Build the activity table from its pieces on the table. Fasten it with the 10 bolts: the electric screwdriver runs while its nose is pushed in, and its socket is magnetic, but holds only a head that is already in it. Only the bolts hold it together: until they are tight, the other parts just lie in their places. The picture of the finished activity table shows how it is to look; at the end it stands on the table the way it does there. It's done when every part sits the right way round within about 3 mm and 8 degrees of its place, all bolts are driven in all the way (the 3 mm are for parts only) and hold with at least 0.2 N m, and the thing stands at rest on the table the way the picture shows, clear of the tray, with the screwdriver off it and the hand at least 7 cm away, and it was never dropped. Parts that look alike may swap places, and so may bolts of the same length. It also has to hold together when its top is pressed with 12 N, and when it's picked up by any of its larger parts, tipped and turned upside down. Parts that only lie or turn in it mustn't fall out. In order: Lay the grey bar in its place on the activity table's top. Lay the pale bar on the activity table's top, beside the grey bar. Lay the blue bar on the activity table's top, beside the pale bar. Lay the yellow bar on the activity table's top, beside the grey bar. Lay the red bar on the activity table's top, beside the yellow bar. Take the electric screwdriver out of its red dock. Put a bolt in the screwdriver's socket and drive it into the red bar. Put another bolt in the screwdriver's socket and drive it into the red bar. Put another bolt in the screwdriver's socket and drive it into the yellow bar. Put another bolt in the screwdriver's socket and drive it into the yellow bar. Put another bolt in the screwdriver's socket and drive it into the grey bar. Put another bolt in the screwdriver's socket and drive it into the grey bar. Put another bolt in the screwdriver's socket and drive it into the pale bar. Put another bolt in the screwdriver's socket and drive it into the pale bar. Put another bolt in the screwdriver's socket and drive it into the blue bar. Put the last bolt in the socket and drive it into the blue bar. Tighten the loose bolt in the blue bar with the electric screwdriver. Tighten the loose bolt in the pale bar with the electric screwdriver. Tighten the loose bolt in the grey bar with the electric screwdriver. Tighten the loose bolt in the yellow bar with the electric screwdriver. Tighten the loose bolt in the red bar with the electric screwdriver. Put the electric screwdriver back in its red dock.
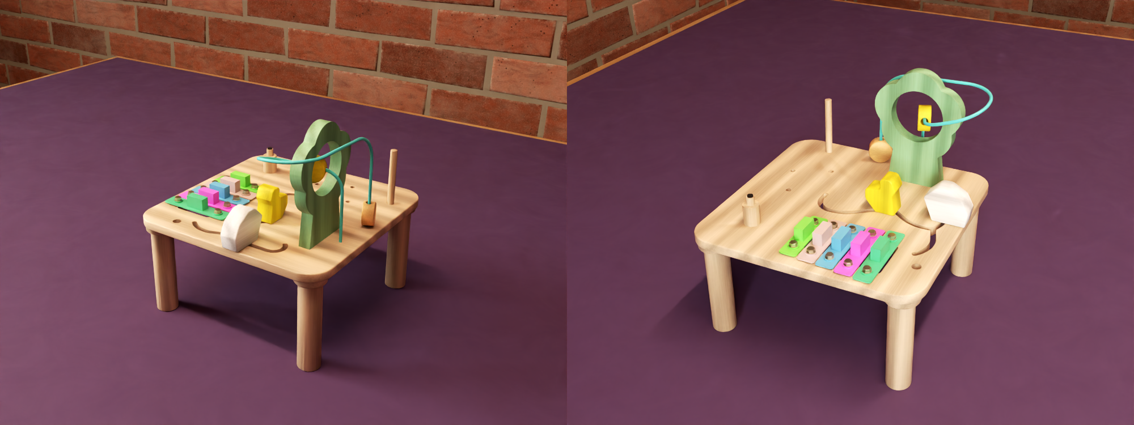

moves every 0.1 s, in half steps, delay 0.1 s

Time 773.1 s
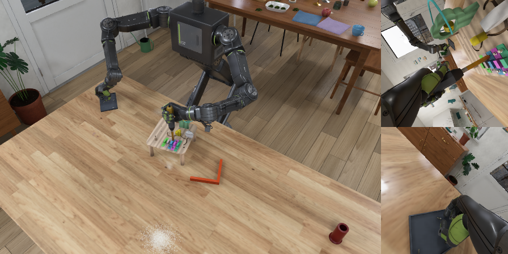C545 R369779583500600500410500544001t518535607i518559608m506544574r490540566l478539559e383695639 L462723477412530462537492408000t565404579i521469574m505472561r489472556l473465565e560724524

L502496504
L503498505500500500500
L502498504
L499498503
hold
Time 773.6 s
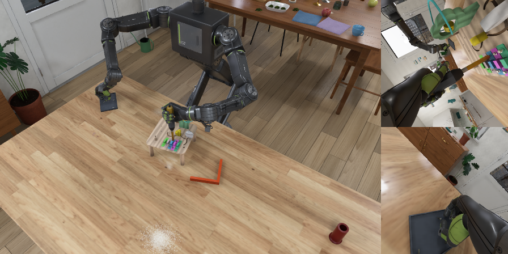C545 R369779583500600500410500544001t518535607i518559608m506544574r490540566l478539559e383695639 L462723477412530462538493408000t565404579i521469574m505472561r489472556l473465565e560724524

hold
hold
hold
hold
hold
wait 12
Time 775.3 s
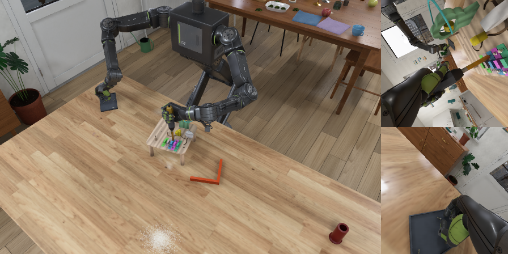C545 R369779583500600500410500544001t518535607i518559608m506544574r490540566l478539559e383695639 L462723477412530462537493408000t565404579i521469574m505472561r489472556l473465565e560724524

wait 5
L501500502
hold
L501504502
R501498502 L501506502
L501508502
L501510502
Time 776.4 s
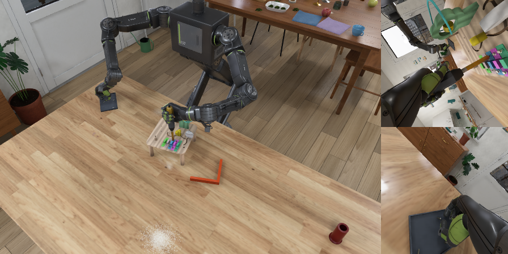C545 R369779583500600500410500544001t518535607i518559608m506544574r490540566l478539559e383695639 L462723477413530462537493408000t565404579i521469574m505472561r489472556l473465565e560724524

L501510502
L501510502
L500512500
L500512500
L501512502
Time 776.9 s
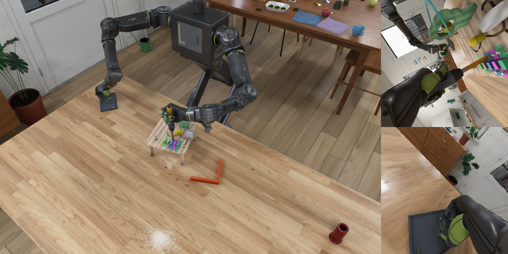C545 R369779583500600500410500544001t518535607i518559608m506544574r490540566l478539559e383695639 L462724477413530462537493408000t565404579i521469574m505472561r489472556l473465565e560724524

hold
L503512501
hold
hold
hold
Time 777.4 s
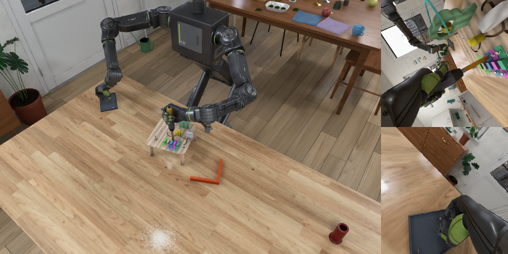C545 R369779583500600500410500544001t518535607i518559608m506544574r490540566l478539559e383695639 L462724477413531462537493408000t565404579i521469574m505472561r489472556l473465565e560724524

hold
hold
hold
hold
hold
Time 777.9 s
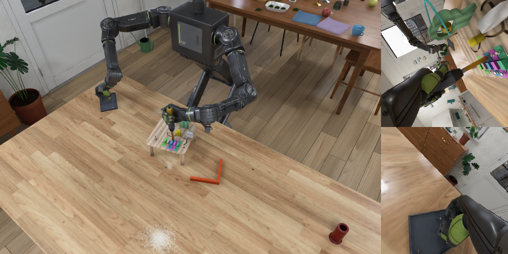C545 R369779583500600500410500543001t518535607i518559608m506544574r490540566l478539559e383695639 L462725477413531462538493408000t565404579i521469574m505472561r489472556l473465565e560724524

hold
hold
hold
hold
hold
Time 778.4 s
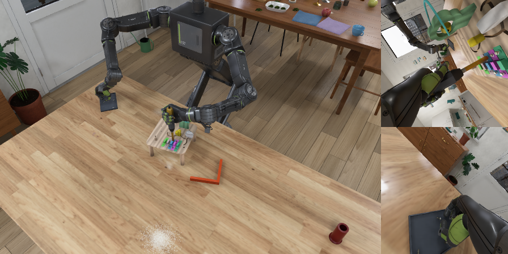C545 R369779583500600500410500544001t518535607i518559608m506544574r490540566l478539559e383695639 L462725477413531462538493408000t565404579i521469574m505472561r489472556l473465565e560724525

hold
hold
hold
hold
hold
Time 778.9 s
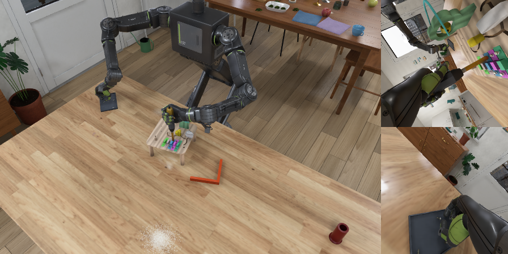C545 R369779583500600500410500544001t518535607i518559608m506544574r490540566l478539559e383695639 L462725477413531462538493408000t565404579i521469573m505472561r489472555l473465565e560724525

Li500500496r499499497l500499498
hold
hold
hold
hold
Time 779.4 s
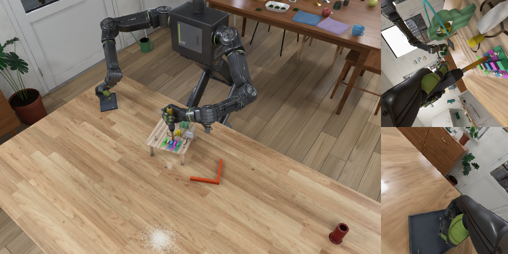C545 R369779583500600500410500544001t518535607i518559608m506544574r490540566l478539559e383695639 L462725477413530462538493408000t565404579i521469573m505472561r489472556l473465565e560725525

R497504495500498500500
R493510486500492500500
R493516486500492500500
R495518491
R499514498
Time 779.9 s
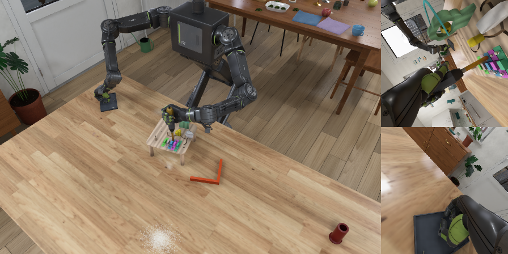C545 R368782581500600500408500540001t518535607i518559608m506544574r490540566l478539559e384697637 L462725477413530462538493408000t565404579i521469574m505472561r489472556l473465565e560724525

R502508499
R503508501
Rt500502500i500499501
Rt499504500i500496501
R503508501
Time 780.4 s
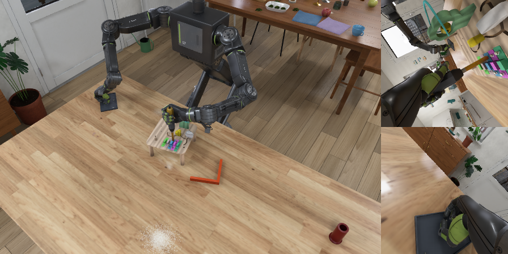C545 R367782580499600500408499540000t518536606i519558607m506544574r490540566l478539559e384698637 L462725477413530462538493408000t565404579i521469574m505472561r489472556l473465565e560725525

Rt500503500i500496501
Rt500503500i500496501
Rt500503500i500496500
Rt500499500i500499500
Rt501502498i501497498m500500499r500500498l501500499
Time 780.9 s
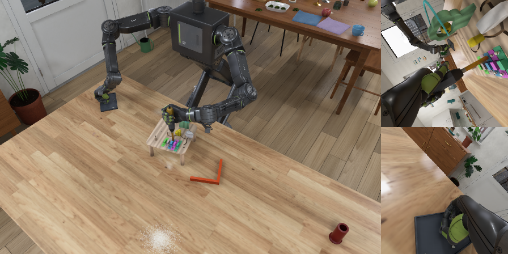C545 R367782580499600500408499540000t517541607i519554608m506544574r490540566l478539559e384698636 L462725477413530462538493408000t565404579i521469574m505472561r489472556l473465565e560725525

Rt501503498i501496498m500500497r500500497l501500497
hold
Rm500500497r500500497
Rt500503498m500500497r500500497l500500498
Rm500500497l500500498
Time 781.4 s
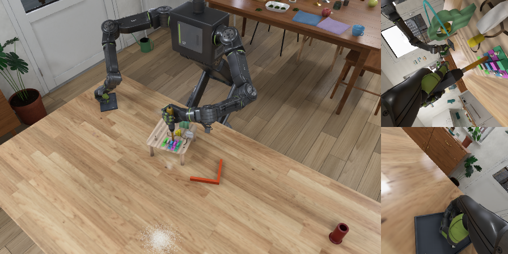C545 R367782580499600500408499540000t518541606i519554607m506544570r490540563l479539556e384698636 L462725477413530462538493408000t565404579i521469574m505472561r489472556l473465565e560725525

R504502500m500500497r500500497l500500498
R504494503t500502499i500497499m500500497r500501498l500501498
R503484501l500501499
R501476502t500501499m500501500
R500478500m500500501l500500501
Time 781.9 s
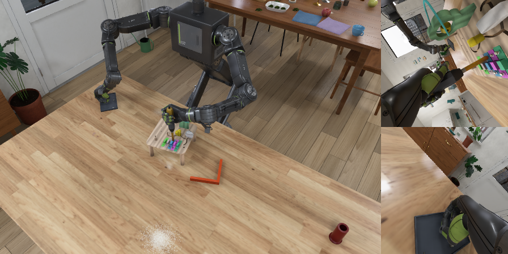C545 R367780580500600500408500540000t517541606i519554608m507544566r490541559l479540553e384697637 L462725477413531462538493408000t565404579i521469573m505472561r489472556l473465565e560724525

R500488500m500500502r500500501
Ri500498499
R501498502r500500501l501500501
Rt500501500m500500501
Rr500500501
Rm500500501l500500501
